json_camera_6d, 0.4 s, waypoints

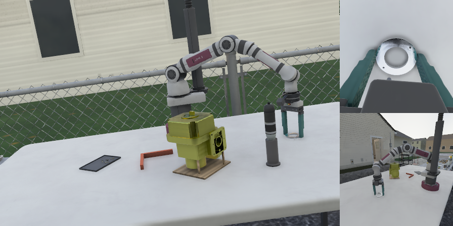R 506 83 1473, 13 96 24, 59 12 -80, 63. Camera 1258, -14 -96 -23
{"arm": {"position": [0.506, 0.083, 1.473], "rotation": [0.795, -0.243, 0.556, 0.593, 0.115, -0.797], "gripper": 0.063}}

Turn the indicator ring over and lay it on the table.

{"arm": {"position": [0.505, 0.083, 1.473], "rotation": [0.774, -0.351, 0.527, 0.594, 0.114, -0.796], "gripper": 0.061}}
